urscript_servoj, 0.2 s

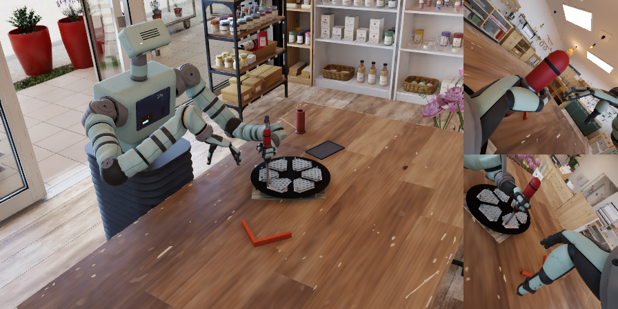R joints 71 49 -36 110 94 -101 60, 542 -100 217, 1 0 -100, 82 57 1, 81, tips 13 -11 103, 18 87 105, 3 89 105. L joints 42 22 -9 85 120 -64 47, 572 44 188, -31 -95 7, -95 31 8, 0, tips 29 -53 86, 17 -30 59, 5 -30 57. Torso joints 184. Base. Camera 1442 -1170 1007, -55 68 -48, 80 60 -7
servoj([1.2436, 0.8618, -0.6255, 1.9217, 1.6429, -1.7613, 1.0535]) # right
rq_move(0) # right
set_thumb([0.013, -0.011, 0.103]) # right
set_index([0.018, 0.087, 0.105]) # right
set_middle([0.003, 0.089, 0.105]) # right
servoj([0.7259, 0.3839, -0.1546, 1.4756, 2.0942, -1.1093, 0.8221]) # left
rq_move(255) # left
set_thumb([0.029, -0.053, 0.086]) # left
set_index([0.017, -0.030, 0.059]) # left
set_middle([0.005, -0.030, 0.057]) # left
set_torso([0.184])
set_base([0.000, 0.000, 0.0000])

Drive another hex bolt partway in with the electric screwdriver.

set_index([0.018, 0.089, 0.104]) # right
servoj([0.7265, 0.3841, -0.1550, 1.4731, 2.0938, -1.1106, 0.8193]) # left
set_thumb([0.028, -0.055, 0.085]) # left
set_index([0.018, -0.038, 0.047]) # left
set_middle([0.005, -0.038, 0.048]) # left
set_base([0.000, 0.000, -0.0001])
